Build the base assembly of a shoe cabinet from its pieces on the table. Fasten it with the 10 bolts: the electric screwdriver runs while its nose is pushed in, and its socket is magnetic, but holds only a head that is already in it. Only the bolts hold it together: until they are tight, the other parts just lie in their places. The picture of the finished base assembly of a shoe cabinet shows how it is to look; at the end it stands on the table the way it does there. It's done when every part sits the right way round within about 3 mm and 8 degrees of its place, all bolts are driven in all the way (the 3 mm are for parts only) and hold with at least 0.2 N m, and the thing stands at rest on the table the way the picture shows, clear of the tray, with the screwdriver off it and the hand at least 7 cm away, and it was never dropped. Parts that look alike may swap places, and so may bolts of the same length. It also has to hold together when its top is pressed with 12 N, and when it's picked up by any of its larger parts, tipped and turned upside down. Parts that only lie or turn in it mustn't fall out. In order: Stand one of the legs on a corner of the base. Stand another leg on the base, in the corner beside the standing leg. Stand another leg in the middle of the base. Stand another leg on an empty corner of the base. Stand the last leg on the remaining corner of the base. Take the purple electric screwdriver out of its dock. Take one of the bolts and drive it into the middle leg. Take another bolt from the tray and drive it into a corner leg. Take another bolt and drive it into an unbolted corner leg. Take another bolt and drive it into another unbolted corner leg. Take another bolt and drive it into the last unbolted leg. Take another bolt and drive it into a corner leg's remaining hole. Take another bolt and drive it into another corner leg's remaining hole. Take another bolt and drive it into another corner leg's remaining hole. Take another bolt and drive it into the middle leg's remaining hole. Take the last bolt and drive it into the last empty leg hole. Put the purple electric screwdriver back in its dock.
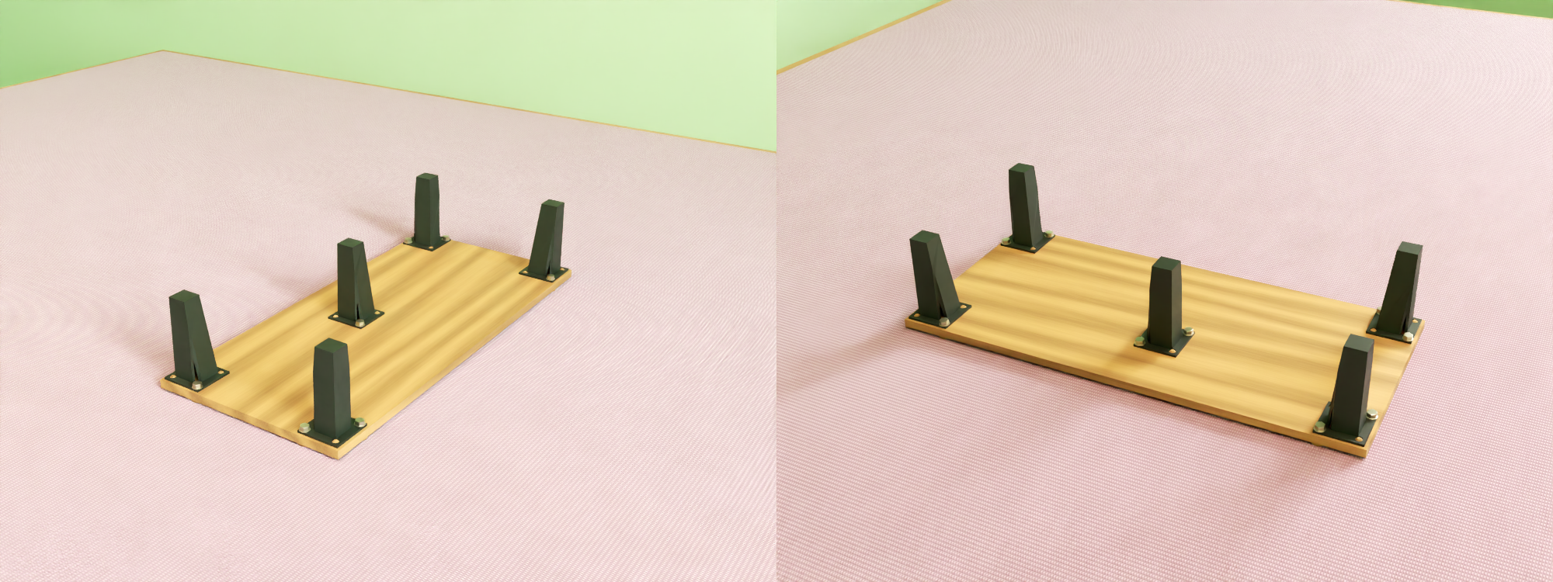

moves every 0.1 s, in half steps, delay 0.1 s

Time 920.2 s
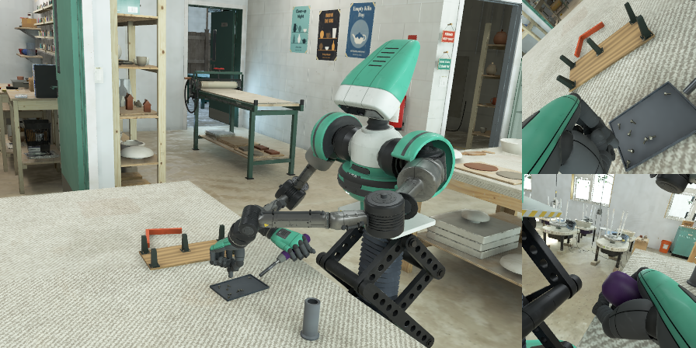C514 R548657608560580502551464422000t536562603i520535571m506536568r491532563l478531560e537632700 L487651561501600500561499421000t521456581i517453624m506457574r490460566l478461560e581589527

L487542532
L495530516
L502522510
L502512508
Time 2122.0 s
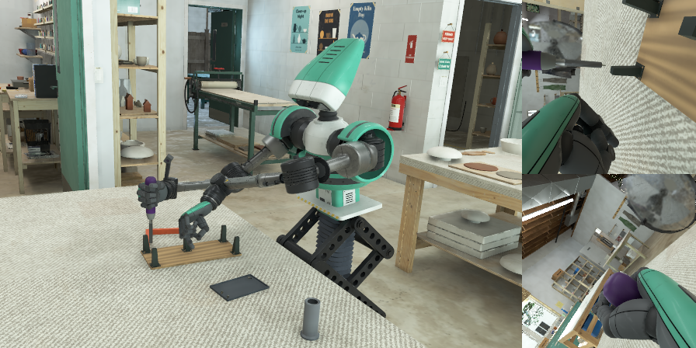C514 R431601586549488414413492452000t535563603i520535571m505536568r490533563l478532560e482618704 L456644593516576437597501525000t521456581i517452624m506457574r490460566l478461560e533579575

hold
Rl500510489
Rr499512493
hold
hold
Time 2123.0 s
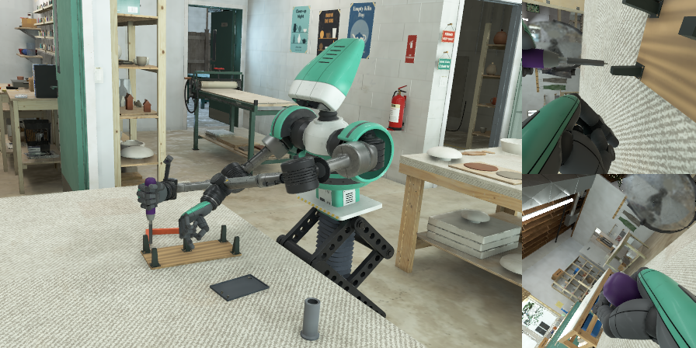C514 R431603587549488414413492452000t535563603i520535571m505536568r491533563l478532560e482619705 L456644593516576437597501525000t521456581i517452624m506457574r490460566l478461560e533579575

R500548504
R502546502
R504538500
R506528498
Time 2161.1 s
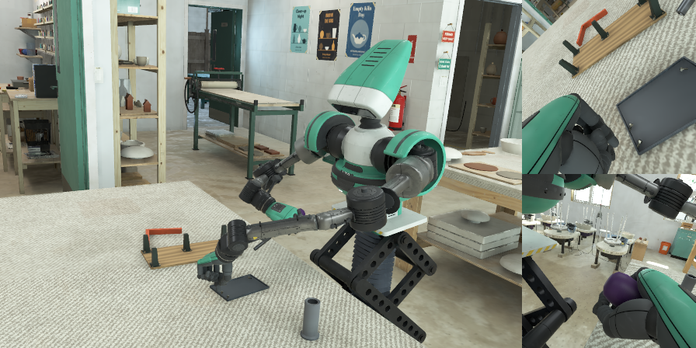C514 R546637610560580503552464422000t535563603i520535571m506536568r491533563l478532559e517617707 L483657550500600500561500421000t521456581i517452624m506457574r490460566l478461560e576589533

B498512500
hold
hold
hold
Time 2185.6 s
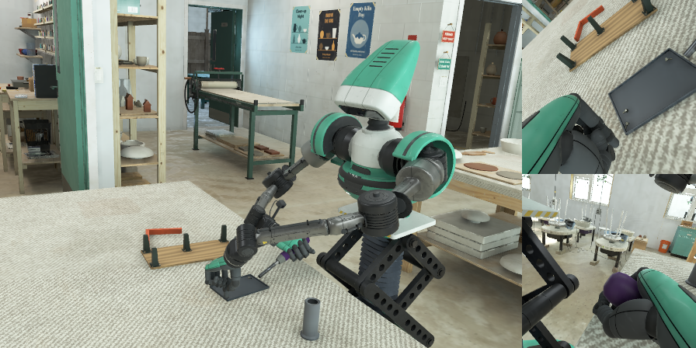C514 R548657608560580502551464422000t535563603i520535571m505536568r491533563l478532559e524622704 L486658547501600499562499421000t521456581i518453624m506457574r490460566l478461560e579589530

hold
hold
Rr499511492
hold
hold
Rl500510489
hold
hold
hold
hold
hold
hold
hold
hold
hold
hold
Ri502510484r500512492
hold
hold
hold
hold
Rr498511492
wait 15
Rl500510488
hold
hold
hold
hold
hold
Rl500511489
hold
hold
hold
hold
Rr499512493
hold
hold
hold
hold
hold
hold
hold
Rr499511492
hold
hold
hold
Rl500511490
hold
hold
hold
hold
Rl499510489
hold
hold
hold
hold
hold
Rr498511492
hold
hold
hold
Ri502510483
R500496496
R496492488502502500500
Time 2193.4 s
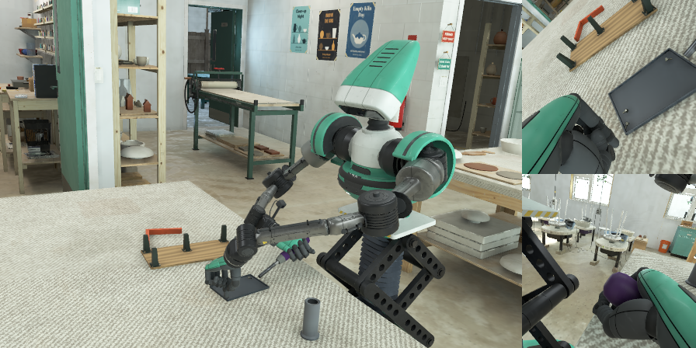C514 R548657608560580502551464422000t535563603i520535571m505536568r490533563l478532560e524622704 L486658547501600499562499421000t521456581i518453624m506457574r490460566l478461560e579589530

R489486474504506496500
R479478459506512492500r499511492
R472470445506514490500
R468464437506516488500
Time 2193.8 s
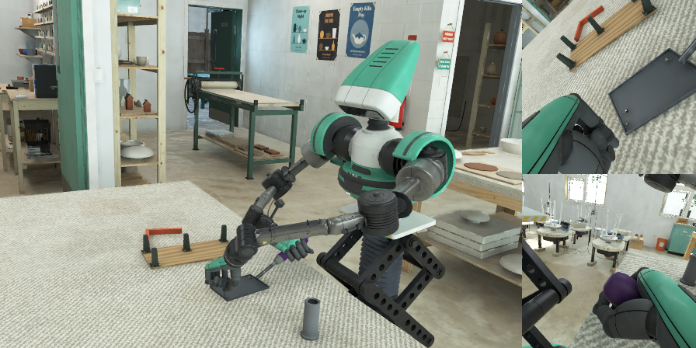C514 R545654601564577501545464418000t535563603i520535571m505536568r490533563l478532560e522623698 L486658547501600499562499421000t521456581i518453624m506457574r490460566l478461560e579589530

R466462435506518486500e484498450
R466464433506518486500
R468468433506516486500
R470468435504516486500
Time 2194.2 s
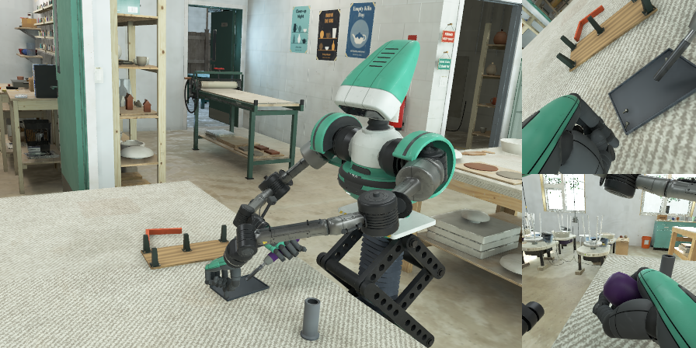C514 R539648589571570497532464413000t535563603i520535571m505536568r491533563l478532560e520623690 L486658547501600499562499421000t521456581i518453624m506457574r490460566l478461560e579589530

R470476443504516488500
R473490457502512492500
R477504471500508496500
R483512485r499512492l500510488
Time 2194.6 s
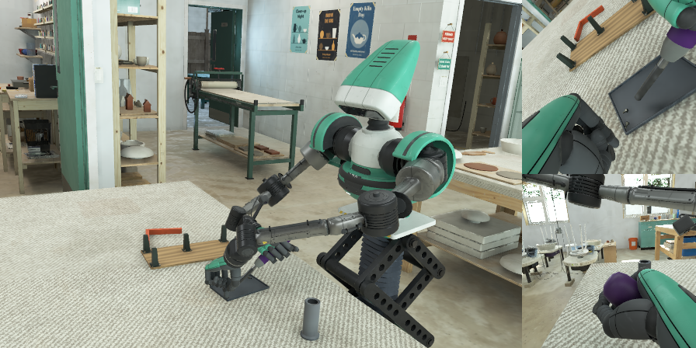C514 R533643577578563492520464409000t535563603i520535571m505536568r491533563l478532560e519623680 L486658547501600499562499421000t521456581i518453624m506457574r490460566l478461560e579589530

R492512494
hold
hold
hold
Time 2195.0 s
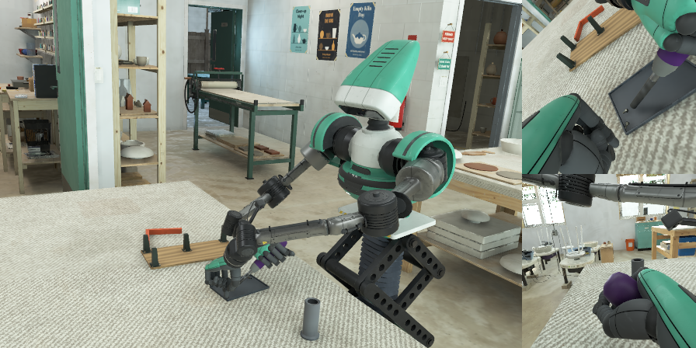C514 R531646575578562491518463409000t535563603i520535571m505536568r491533563l478531559e520623677 L486658547501600499562499421000t521456581i518453624m506457574r490460566l478461560e579589530

R500498500
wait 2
Rl500511489
hold
R498500500
R496502500i501510484
R496504500
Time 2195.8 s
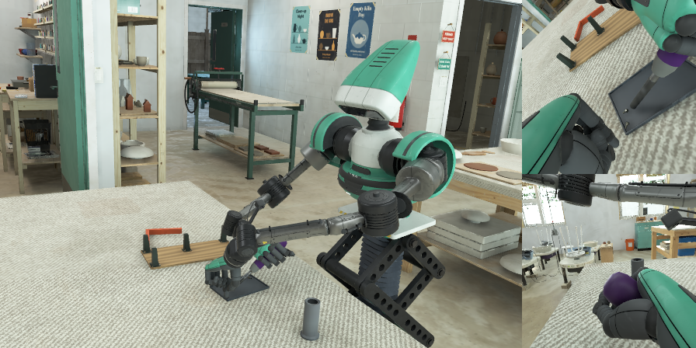C514 R530646575578562490518463409000t535563603i520535571m505536568r491533563l478532559e520623677 L486658547501600499562499421000t521456581i518453624m506457574r490460566l478461560e579589530

R494506498
hold
hold
hold
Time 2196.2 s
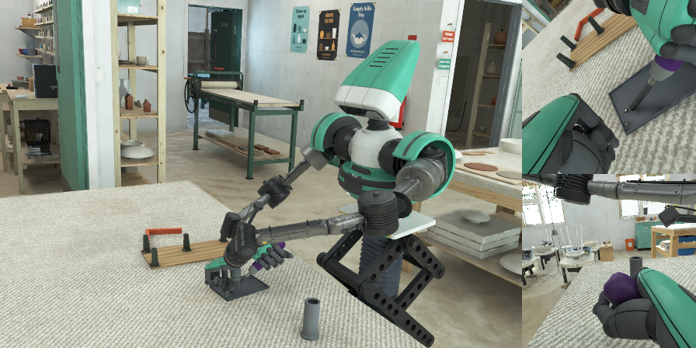C514 R529647574578562490518463409000t535563603i519535571m505536568r491533563l478532559e520623676 L486658547501600499562499421000t521456581i518453624m506457574r490460566l478461560e579589530

hold
hold
Ri502510484
hold
hold
Rl500511490
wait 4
R500500500
Rl499510489
R502500502
hold
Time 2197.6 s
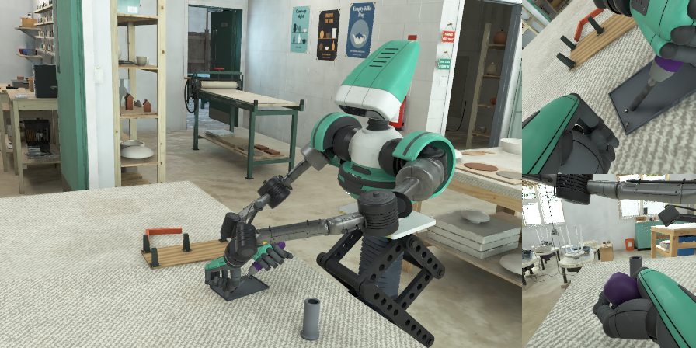C514 R529647574578562490518463409000t535563603i520535571m505536568r491533563l478532560e520623676 L486658547501600499562499421000t521456581i518453624m506457574r490460566l478461560e579589530

hold
hold
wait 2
R500498500502500500500
hold
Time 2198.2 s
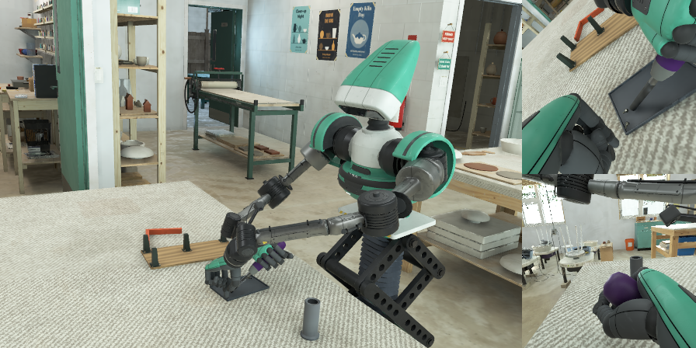C514 R530647575578562490518463409000t535563603i520535571m505536568r491533563l478532560e520623676 L486658547501600499562499421000t521456581i518453624m506457574r490460566l478461560e579589530

hold
R500500500
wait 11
Ri502510483
hold
Rl500510488
Rr499511492
hold
hold
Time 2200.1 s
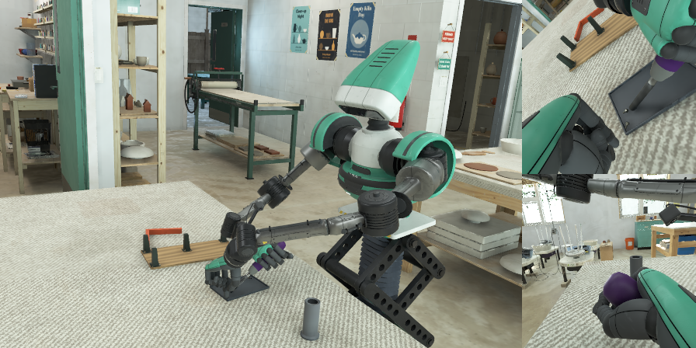C514 R530648575578562491518464409000t535563603i520535571m505536568r491533563l478531559e520623676 L486658547501600499562499421000t521456581i518453624m506457574r490460566l478461560e579589530

hold
hold
hold
Rl500511489
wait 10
Rl500511490
hold
hold
hold
hold
Rm500509488
hold
Rl499510489
hold
Rm501509489
Ri502510484
Rr499512493
hold
hold
Rm502509489
hold
hold
hold
hold
hold
Rr498511492
hold
hold
hold
hold
hold
hold
Rr499511492l500510489
hold
hold
hold
hold
hold
hold
hold
hold
hold
Rr499512492
Rl500511489
Rm501509489
hold
hold
hold
hold
hold
hold
hold
Ri501510483
hold
hold
hold
hold
hold
hold
Rm501510490
hold
hold
hold
Ri502510484
Rm501509489
hold
hold
hold
hold
hold
hold
Rl499510490
hold
hold
hold
hold
Rl500510489
hold
R500498496500502500500
R498498490500504500500
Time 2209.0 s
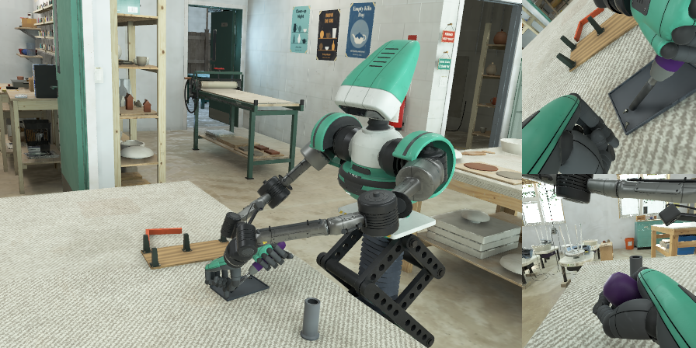C514 R530648575578562491518464409000t535563603i520535571m505536568r491533563l478532560e520623676 L486658547501600499562499421000t521456581i518453624m506457574r490460566l478461560e579589530

R496496490500504500500
R496492494
R494492496
R494494498
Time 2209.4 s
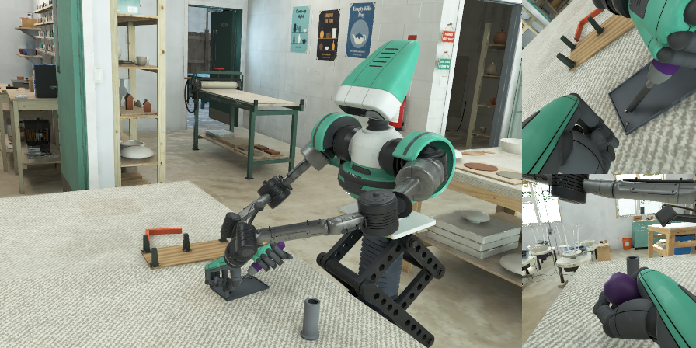C514 R529647573578562489516464408000t535563603i520535571m505536568r491533563l478532560e519623675 L486658547501600499562499421000t521456581i518453624m506457574r490460566l478461560e579589530

R494496498
R494496498i502510483m501509488
R494498498
R496500498
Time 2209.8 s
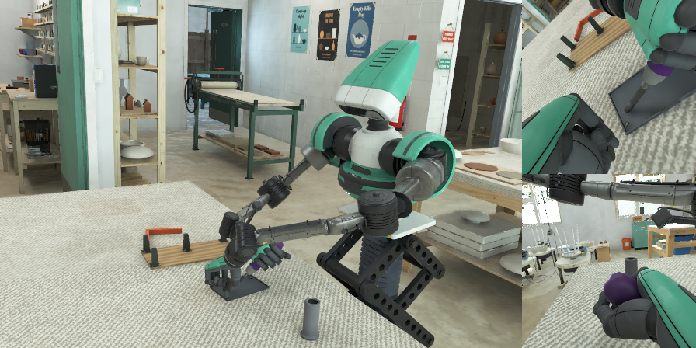C514 R527646572578562489516464408000t535563603i520535571m505536568r491533563l478532560e519623674 L486658547501600499562499421000t521456581i518453624m506457574r490460566l478461560e579589530

R498500498
R498502498
R496504498
hold
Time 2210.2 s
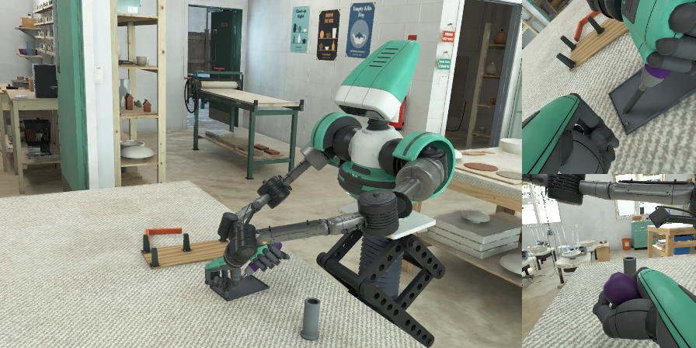C514 R527647572578562489516464408000t535563603i520535571m505536568r491533563l478532560e519622673 L486658547501600499562499421000t521456581i518453624m506457574r490460566l478461560e579589530

R494502510500492502500e492490494
R491502522500484500500
R491500520500486500500
hold
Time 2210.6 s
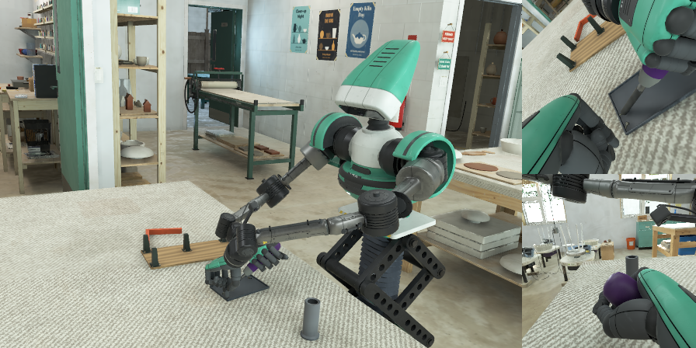C514 R525648574578563493521464409000t535563603i520535571m505536568r491533563l478532560e518621672 L486658547501600499562499421000t521456581i518453624m506457574r490460566l478461560e579589530

hold
hold
hold
hold
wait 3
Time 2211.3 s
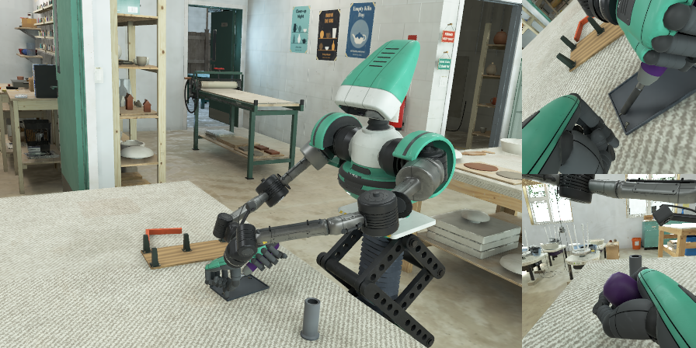C514 R525648575578563495524464410000t535563603i520535571m505536568r491533563l478532560e518620672 L486658547501600499562499421000t521456581i518453624m506457574r490460566l478461560e579589530

hold
Rm502509489
hold
hold
hold
Rm501509489
Rl501511489
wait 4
Rl499510489
hold
hold
hold
Ri502510484
hold
hold
hold
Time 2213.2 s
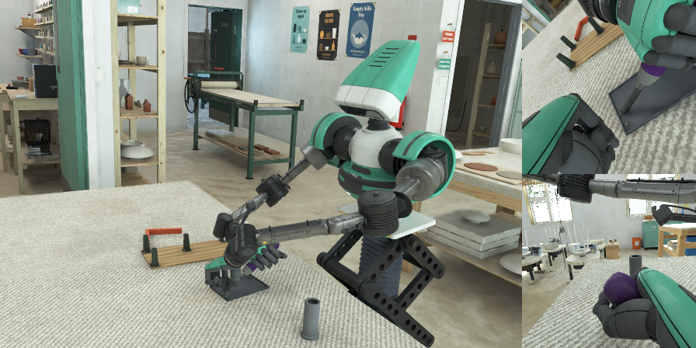C514 R525648575578563495524464410000t535563603i520535571m506536568r491533563l478532560e518620672 L486658547501600499562499421000t521456581i518453624m506457574r490460566l478461560e579589530

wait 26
Ri501510483
Rm500509489
hold
hold
hold
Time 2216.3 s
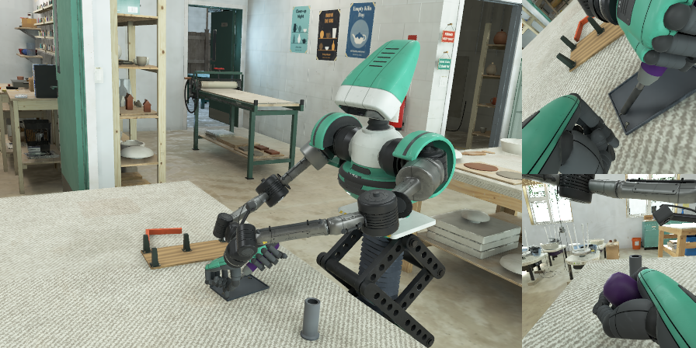C514 R525648575578563495524464410000t535563603i519535571m505536568r491533563l478532560e518620672 L486658547501600499562499421000t521456581i518453624m506457574r490460566l478461560e579589530

R500500500
R502506502498500504500m501509490
R506514504496500508500
R508520504494500512500
R508520502492500512500
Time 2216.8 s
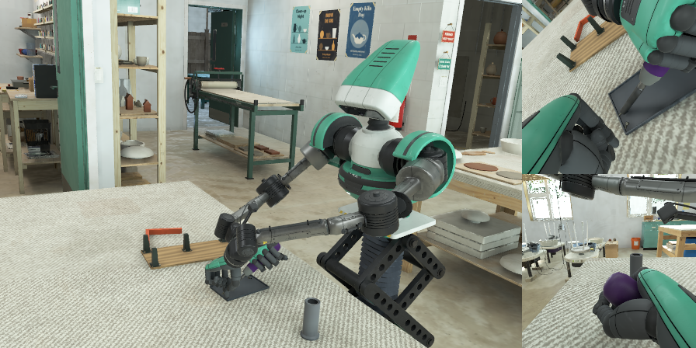C514 R526650575575566494525463411000t535563603i519535571m505536568r491533563l478532560e518621673 L486658547501600499562499421000t521456581i518453624m506457574r490460566l478461560e579589530

R506518502494500510500i502510484m502509489
R504514502496500508500
R502508502
R500504502
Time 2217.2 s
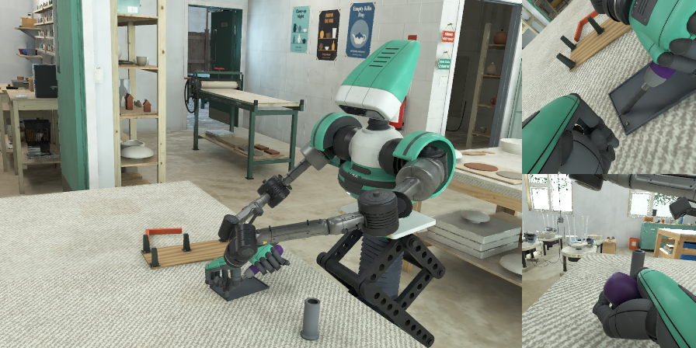C514 R527654576569572491528461412000t535563603i520535571m506536568r491533563l478532560e519623675 L486658547501600499562499421000t521456581i518453624m506457574r490460566l478461560e579589530

R498500500
R496498498
R496498498500500498500
hold
hold
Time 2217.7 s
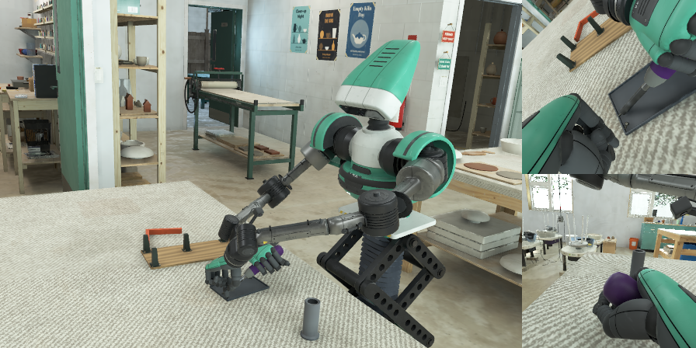C514 R527654576569572490528461412000t535563603i520535571m506536568r491533563l478532560e519623675 L486658547501600499562499421000t521456581i518453624m506457574r490460566l478461560e579589530

hold
hold
hold
hold
Rm501509489
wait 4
Rr498511492
Ri502510483
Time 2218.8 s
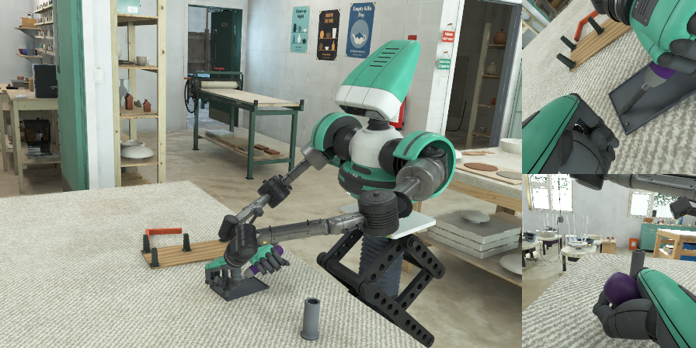C514 R527654576569572490528461412000t535563603i520535571m506536568r490533563l478532560e519623675 L486658547501600499562499421000t521456581i518453624m506457574r490460566l478461560e579589530

hold
hold
hold
hold
hold
hold
hold
hold
Rr499512492
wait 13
Rm501509488
hold
hold
hold
hold
hold
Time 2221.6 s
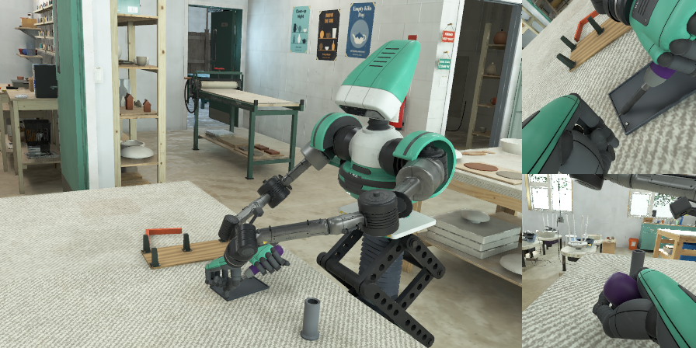C514 R527654576569572490528461412000t535563603i520535571m505536568r491533563l478532560e519623675 L486658547501600499562499421000t521456581i518453624m506457574r490460566l478461560e579589530

hold
hold
hold
hold
hold
hold
Rm501509489r499512492
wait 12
R496500502506496502500
R496504508516488509500
R496504510518484513500
R496502506512490508500 L500500500
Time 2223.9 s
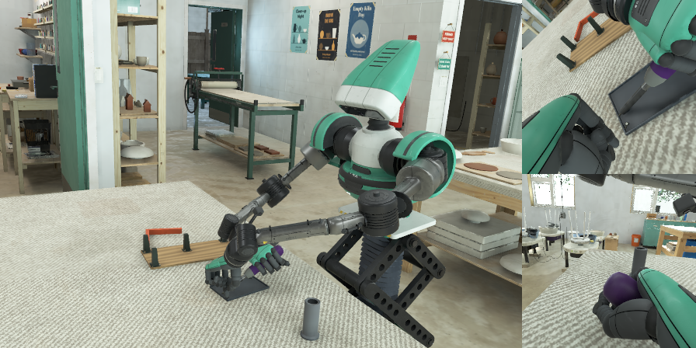C514 R526655577566575498534468411000t535563603i520535571m505536568r491533563l478532560e517620673 L486658547501600499562499421000t521456581i518453624m506457574r490460566l478461560e579589530

R498498498500500498500i501510484
R502494492486510490500
R504494486475516485500
R504492486471518485500e525528521
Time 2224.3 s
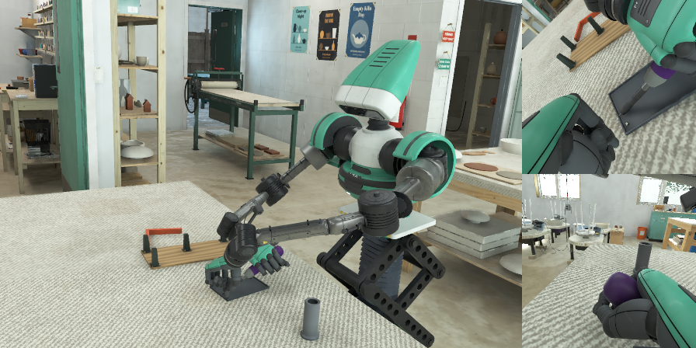C514 R526655577566575497533467412000t535563603i519535571m505536568r491533563l478532560e518621674 L486658547501600499562499421000t521456581i518453624m506457574r490460566l478461560e579589530

R504494488476516487500
R502496494486510492500i502510484
R502498500500500500500
R498500510516488507500
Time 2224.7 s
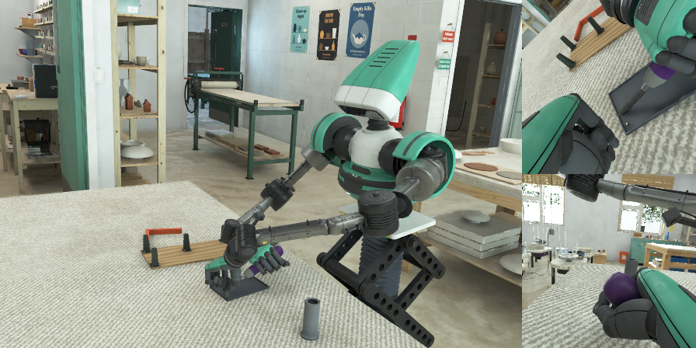C514 R527654574571567478520450416000t535563603i519535571m505536568r491533563l478532560e522626677 L486658547501600499562499421000t521456581i518453624m506457574r490460566l478461560e579589530

R498500512522486509500
R502500510514492508500
R510500510502496506500
R520500513496498510500
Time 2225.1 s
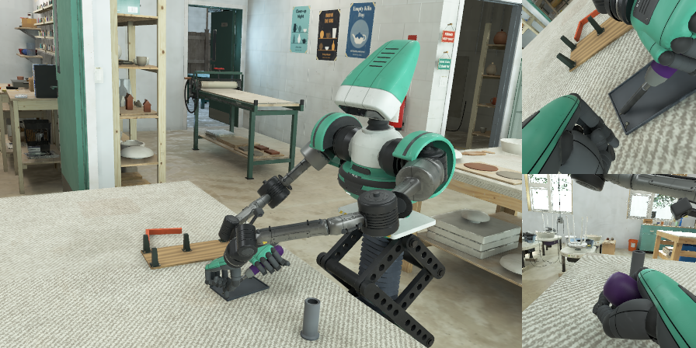C514 R527654576568572490528461412000t535563603i520535571m505536568r491533563l478532560e520623677 L486658547501600499562499421000t521456581i518453624m506457574r490460566l478461560e579589530

R527498515492500514500
R524498513492500514500
R518498507492500512500e499498522
hold
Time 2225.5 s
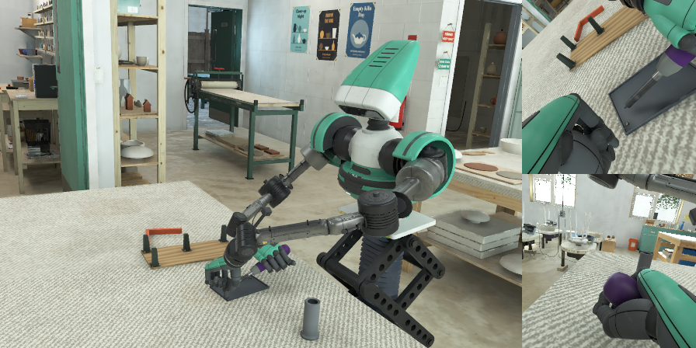C514 R532655579562577487532460414000t535563603i520535571m505536568r491533563l478532560e520624683 L486658547501600499562499421000t521456581i518453624m506457574r490460566l478461560e579589530

hold
hold
hold
hold
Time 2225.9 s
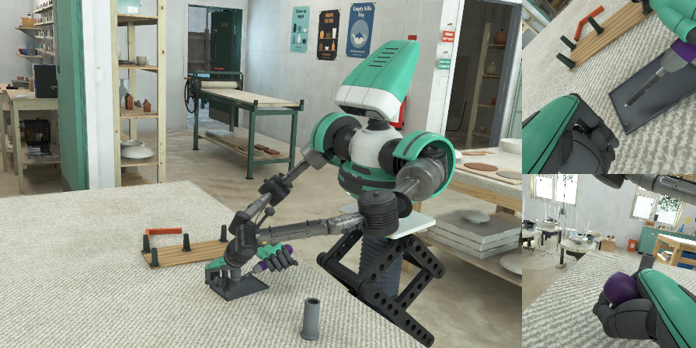C514 R532655579561578486533459415000t535563603i520535571m505536568r491533563l478532560e520624683 L486658547501600499562499421000t521456581i518453624m506457574r490460566l478461560e579589530

hold
hold
hold
hold
hold
Rr498511492
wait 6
Rr499512492
hold
hold
hold
hold
hold
Rm501510490
hold
hold
hold
Rm501509489
hold
hold
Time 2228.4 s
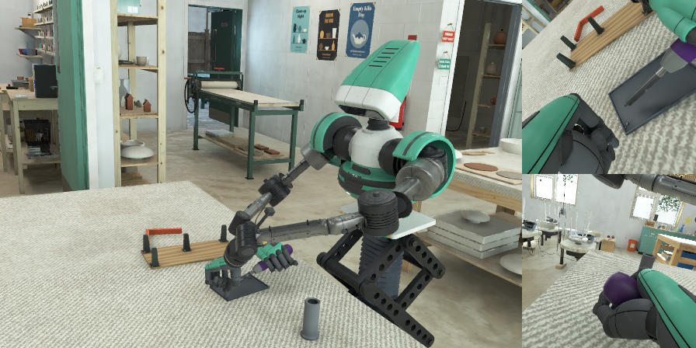C514 R532655579561578486533459415000t535563603i520535571m505536568r491533563l478532560e520624683 L486658547501600499562499421000t521456581i518453624m506457574r490460566l478461560e579589530

hold
Ri502510483
Rr499511492
hold
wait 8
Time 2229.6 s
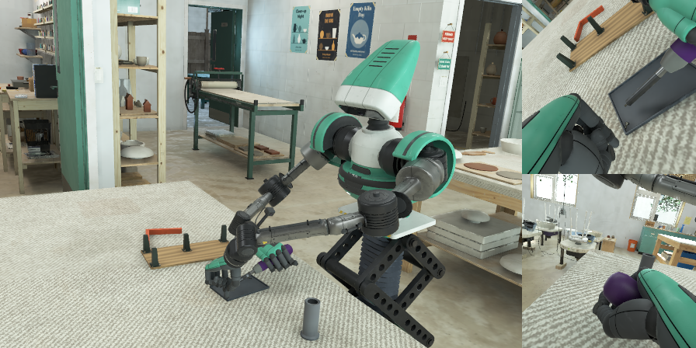C514 R532655579561578486533459415000t535563603i520535571m505536568r491533563l478532560e520624683 L486658547501600499562499421000t521456581i518453624m506457574r490460566l478461560e579589530

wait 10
Rm501509488
hold
hold
hold
Ri502510484
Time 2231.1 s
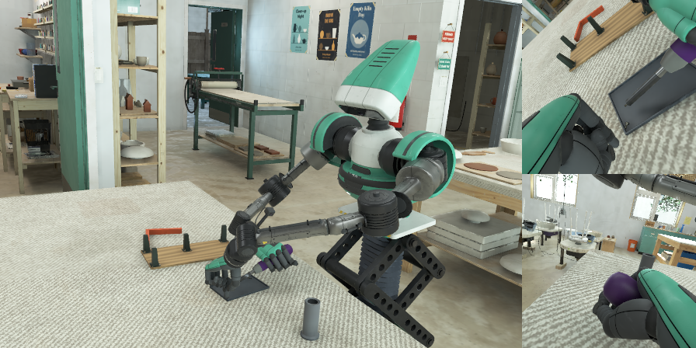C514 R532655579561578486533459415000t535563603i520535571m505536568r491533563l478532560e520624683 L486658547501600499562499421000t521456581i518453624m506457574r490460566l478461560e579589530

hold
hold
Rm502509489
hold
hold
hold
hold
Rm501509489
hold
hold
hold
hold
Rr499512493
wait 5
Rr499511492
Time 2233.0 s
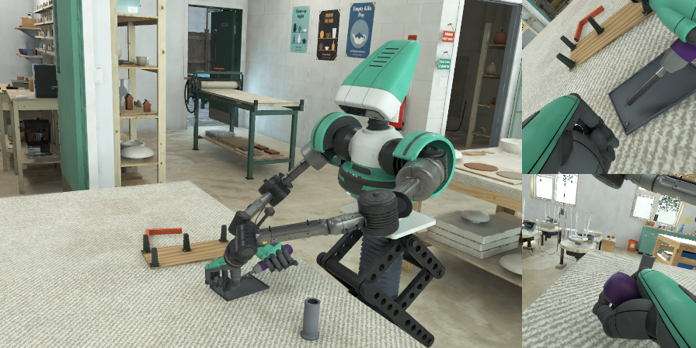C514 R532655579561578486533459415000t535563603i520535571m506536568r491533563l478532560e520624683 L486658547501600499562499421000t521456581i518453624m506457574r490460566l478461560e579589530

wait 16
Rr498511492
hold
hold
hold
hold
hold
hold
Rm500509489
hold
hold
Rr499511492
hold
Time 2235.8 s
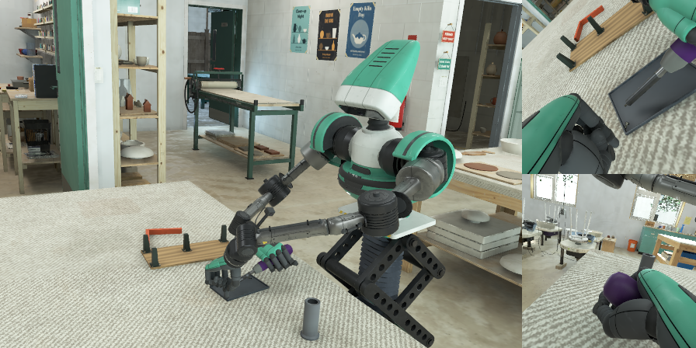C514 R532655579561578486533459415000t535563603i520535571m505536568r490533563l478532560e520624683 L486658547501600499562499421000t521456581i518453624m506457574r490460566l478461560e579589530

Rm501509490
hold
hold
hold
Rm502509489
hold
Rr499512492
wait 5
Rl500510488
hold
hold
hold
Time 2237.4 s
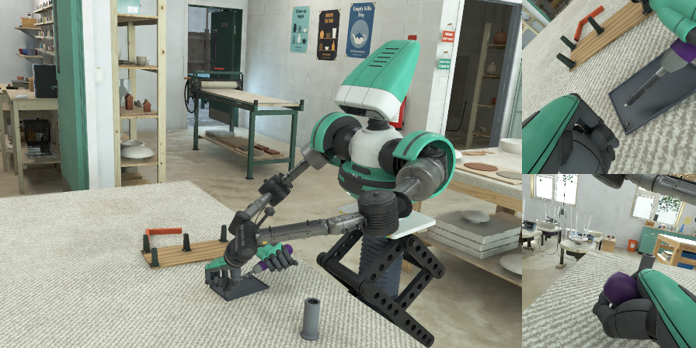C514 R532655579561578486533459415000t535563603i520535571m506536568r491533563l478532559e520624683 L486658547501600499562499421000t521456581i518453624m506457574r490460566l478461560e579589530

hold
Rm501509489
Rl500510489
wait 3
R500494502 L500498502502498498500
R500486502i501510483 L498496510504492496500
R496470504502502498500 L497494520508484492500
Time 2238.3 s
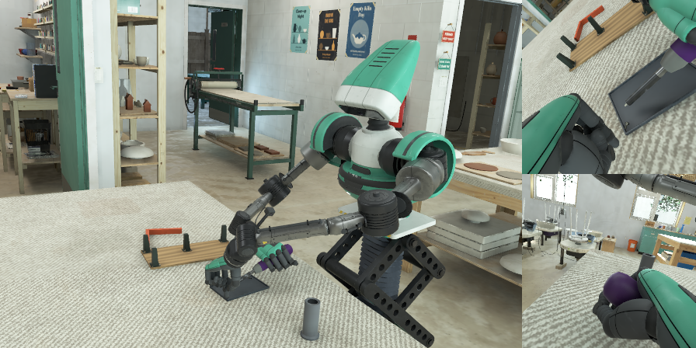C514 R532654579561578486533459415000t535563603i520535571m506536568r491533563l478532559e520624683 L486658547501600499562499421000t521456581i518453624m506457574r490460566l478461560e579589531

R484448509510506488500 L493490530516472485500
R470430515517508477500 L491488538521464479500e490492506
R463424525521512467500 L489486542525458479500
R459426531521514463500 L490486546527456481500
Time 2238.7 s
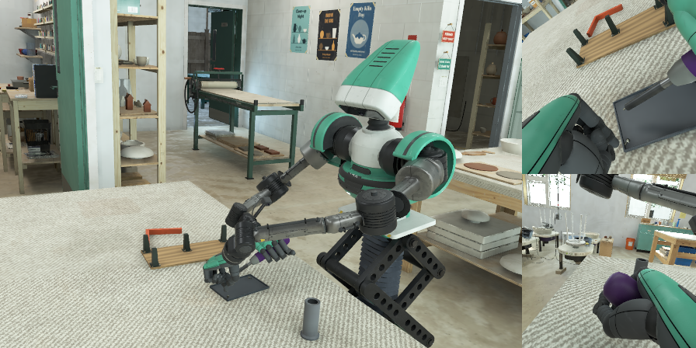C514 R529645581567573489526462411000t535563603i519535571m505536568r491533563l478532559e518621684 L485656553510599510575499434000t521456581i518453624m506457574r490460566l478461560e577588531

R461426529521514459500 L492488546529456483500
R461424527519512459500 L494490546532458485500
R461418527517512457500e487478520 L494490546534456489500e516504489
R459414529515514457500i502510483 L496490546534456491500
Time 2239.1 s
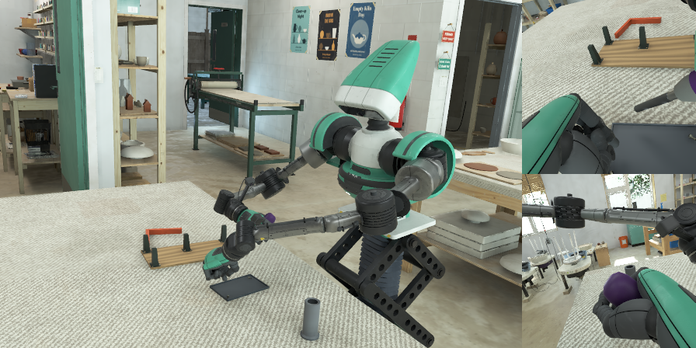C514 R522629587585552490507471405000t535563603i519535571m505536568r491533563l478532559e515618688 L483654563516593535592499460000t521456581i518453624m506457574r490460566l478461560e578589531

R459416531513514458500l500511490 L496490546534458493500
R463422531511514456500 L497492542530462495500
R463422529509514456500 L497492532522470497500
R465424527507512456500 L497494520514480500500
